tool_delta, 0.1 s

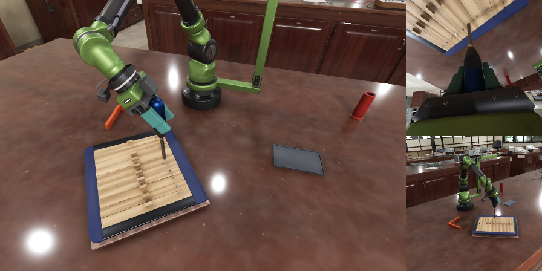R -87 336 433, 58 82 -2, 5 -1 100, 40. Camera 508, 2 66 75, 100 -2 0

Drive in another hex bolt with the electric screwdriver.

R504501505500500500490
